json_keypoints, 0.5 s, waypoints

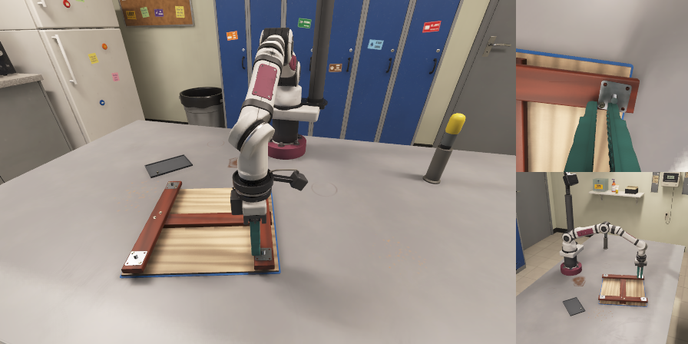R 544 48 47, 0 0 -100, 94 34 0, 11. Camera 867 158 434, -81 -26 -52, -29 96 -2
{"arm": {"points": [544.3, 47.7, 166.7, 529.6, 42.3, 46.7, 558.4, 52.8, 46.7]}}

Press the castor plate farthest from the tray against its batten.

{"arm": {"points": [544.4, 47.8, 178.7, 529.6, 42.3, 58.8, 558.4, 52.8, 58.6]}}
